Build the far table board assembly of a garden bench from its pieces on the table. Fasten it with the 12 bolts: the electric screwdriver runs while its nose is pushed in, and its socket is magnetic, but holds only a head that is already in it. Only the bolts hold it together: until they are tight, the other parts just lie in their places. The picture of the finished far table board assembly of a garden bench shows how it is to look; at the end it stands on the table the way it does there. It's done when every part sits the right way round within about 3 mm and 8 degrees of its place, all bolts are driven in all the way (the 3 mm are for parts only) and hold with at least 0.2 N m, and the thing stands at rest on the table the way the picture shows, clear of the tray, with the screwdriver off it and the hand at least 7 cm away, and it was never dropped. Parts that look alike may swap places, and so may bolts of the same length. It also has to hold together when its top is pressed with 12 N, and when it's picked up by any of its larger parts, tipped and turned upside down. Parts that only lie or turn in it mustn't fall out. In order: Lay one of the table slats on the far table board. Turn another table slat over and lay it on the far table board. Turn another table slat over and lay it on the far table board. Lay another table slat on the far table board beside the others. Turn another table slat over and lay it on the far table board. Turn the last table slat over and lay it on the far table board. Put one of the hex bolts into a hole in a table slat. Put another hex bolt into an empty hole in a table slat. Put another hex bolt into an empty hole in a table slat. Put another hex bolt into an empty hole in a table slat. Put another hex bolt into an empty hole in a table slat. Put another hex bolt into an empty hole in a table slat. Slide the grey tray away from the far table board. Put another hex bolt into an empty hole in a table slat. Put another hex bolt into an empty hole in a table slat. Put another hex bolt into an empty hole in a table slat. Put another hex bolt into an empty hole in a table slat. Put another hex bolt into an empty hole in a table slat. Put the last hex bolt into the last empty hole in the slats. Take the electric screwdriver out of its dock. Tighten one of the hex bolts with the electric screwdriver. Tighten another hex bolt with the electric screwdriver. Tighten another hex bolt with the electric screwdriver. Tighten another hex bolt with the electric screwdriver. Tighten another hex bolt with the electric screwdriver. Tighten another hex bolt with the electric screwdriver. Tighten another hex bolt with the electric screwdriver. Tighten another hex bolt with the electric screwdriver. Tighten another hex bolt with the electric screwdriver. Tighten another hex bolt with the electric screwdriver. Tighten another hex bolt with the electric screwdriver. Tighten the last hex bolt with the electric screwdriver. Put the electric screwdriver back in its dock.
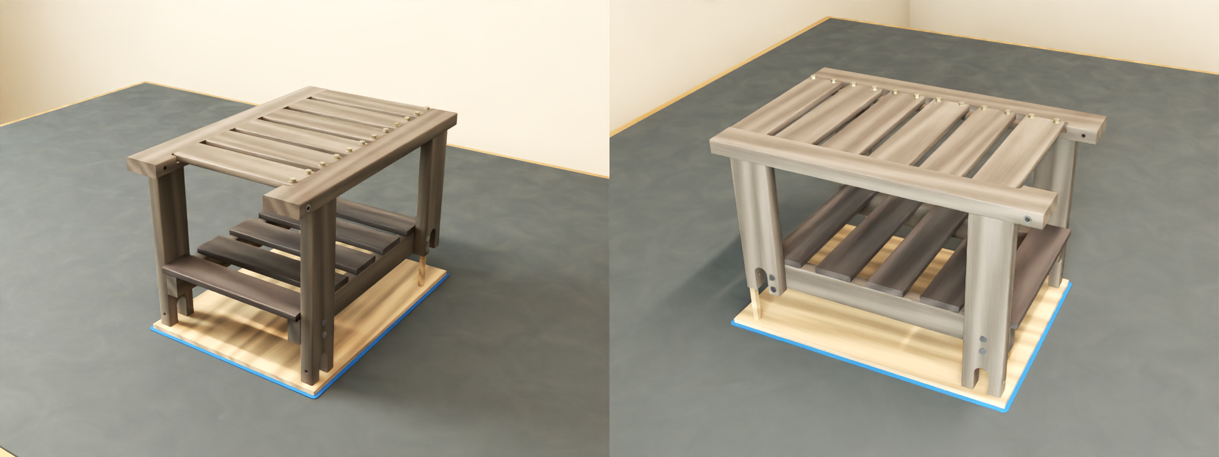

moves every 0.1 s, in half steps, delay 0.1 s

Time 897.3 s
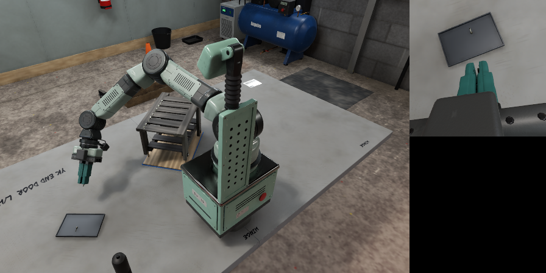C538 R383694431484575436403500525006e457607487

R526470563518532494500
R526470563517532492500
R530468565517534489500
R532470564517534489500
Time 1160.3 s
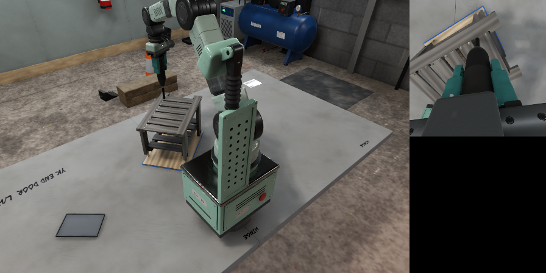C538 R447636541500600500553500585037e491558476

R501508502
hold
hold
R500508500
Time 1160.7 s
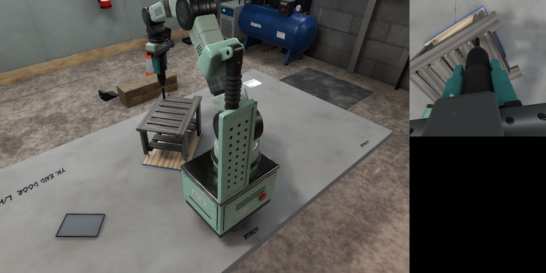C538 R447636541500600499553501585037e491558476

hold
hold
hold
hold
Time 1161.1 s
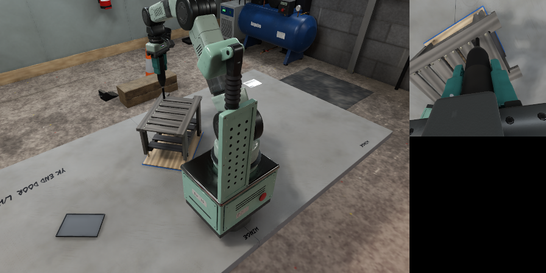C538 R447636541500600499553500585037e491558476

R500508500
hold
hold
hold
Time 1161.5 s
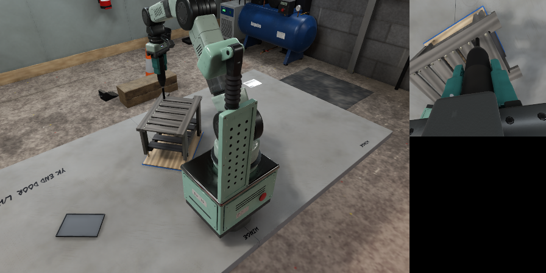C538 R447636541500600500553500585037e490558476

R501508502
hold
hold
R500508500
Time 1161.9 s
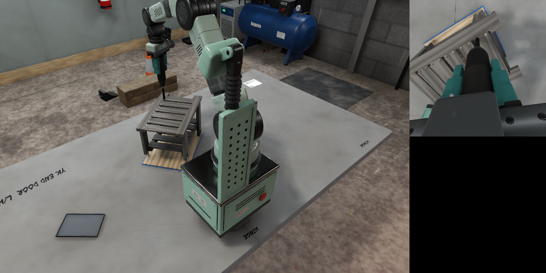C538 R447636541500600499553501585037e491558476

hold
hold
hold
R500508500
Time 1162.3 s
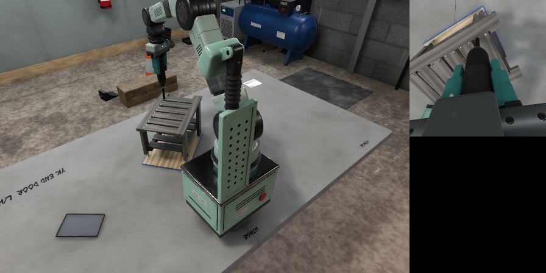C538 R447637541500600499553500585037e490558476

hold
hold
R501508502
hold
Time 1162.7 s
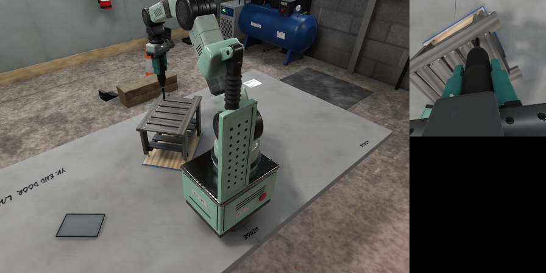C538 R447637541500600500552500585037e490558476

hold
R500508500
hold
hold
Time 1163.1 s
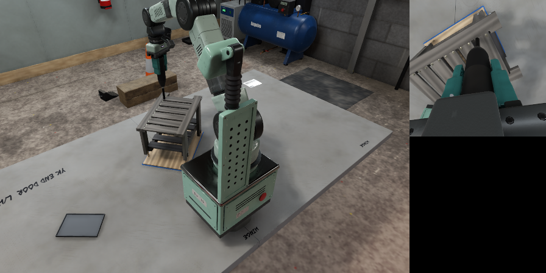C538 R447637541500600499553500585037e491558476

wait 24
R500504500
R500494500
R501484502
R502478503
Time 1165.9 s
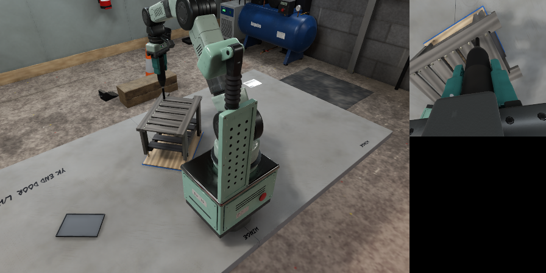C538 R447636541500600500553500585037e491558476

R503470510
R506478521
R509492528
R508500524
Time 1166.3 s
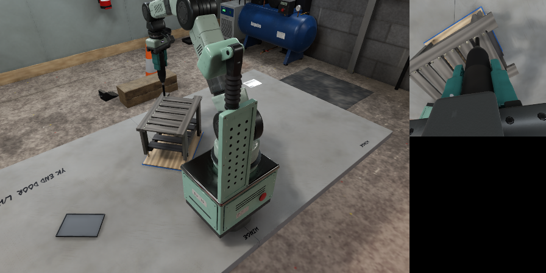C538 R448632543500600500553500585037e491558476

R504504515
R501504507
R501506504
R501504502
